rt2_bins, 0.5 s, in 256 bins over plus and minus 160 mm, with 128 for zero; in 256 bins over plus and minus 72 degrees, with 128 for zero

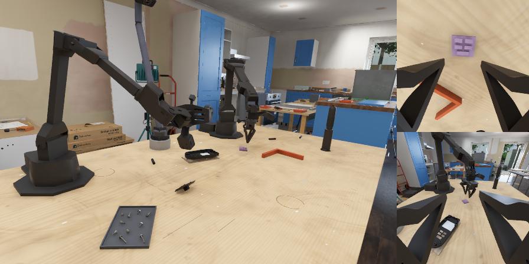R 320 -55 220, -13 99 -3, 99 13 8, 50. L 313 291 56, 1 0 -100, -54 84 0, 56. Camera 836 -689 337, -64 74 -23, 75 66 4

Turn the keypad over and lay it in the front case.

0 141 120 121 129 137 116 62 128 128 128 128 128 128 39
